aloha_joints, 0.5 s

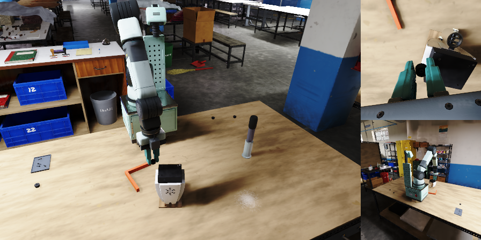R joints 24 31 17 118 -17 33 0, 412 -102 197, 0 0 -100, -8 100 0, 20. Camera 1102 -277 797, -79 33 -52, 38 93 1
[0.419, 0.547, 0.304, 2.064, -0.296, 0.568, 0.007, 0.21]

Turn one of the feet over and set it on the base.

[0.215, 0.632, 0.285, 1.833, -0.261, 0.716, 0.207, 0.20]
